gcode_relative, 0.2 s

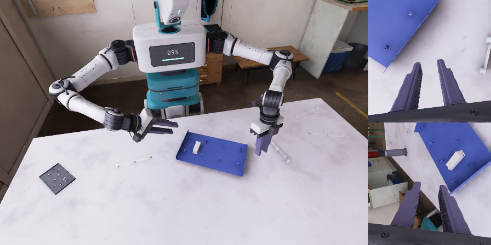R 395 -50 181, -26 80 -55, -2 -57 -82, 32. L 522 315 94, 9 2 -100, -33 94 -1, 28. Base. Camera 1037 -87 801, -73 10 -68, 17 98 -4

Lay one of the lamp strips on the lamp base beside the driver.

T2 G91 G1 X5.4 Y44.9 Z-11.9 A0.4 B-1.2 C-2.8 S28.0
